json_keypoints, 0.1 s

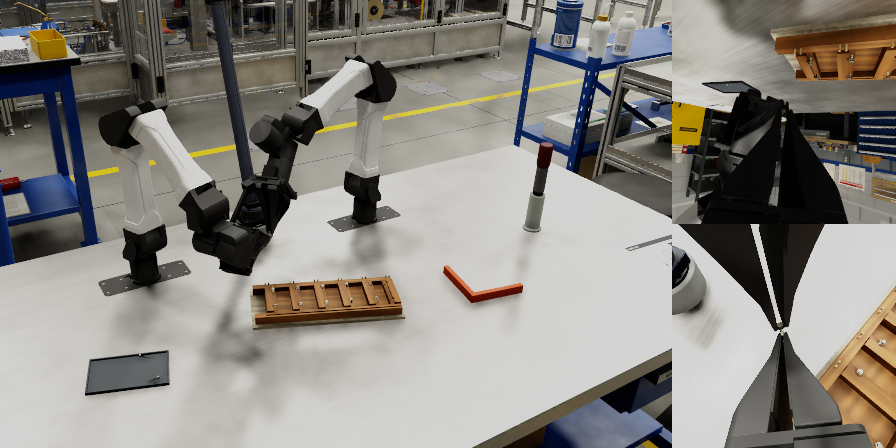R 214 -67 118, -26 77 -59, 87 44 20, 2. L 200 -48 129, 51 -54 -67, 76 65 5, 6. Camera 1417 -640 873, -75 47 -48, 52 85 2
{"right": {"points": [244.9, -159.0, 188.4, 204.3, -71.6, 116.0, 223.2, -62.0, 120.3]}, "left": {"points": [139.0, 17.3, 209.0, 210.1, -39.3, 129.5, 190.3, -56.2, 128.2]}}

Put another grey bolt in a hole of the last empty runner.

{"right": {"points": [245.0, -158.9, 188.6, 197.8, -74.9, 114.7, 229.8, -58.6, 121.9]}, "left": {"points": [138.8, 17.1, 209.1, 208.6, -40.5, 129.5, 191.5, -55.2, 128.4]}}
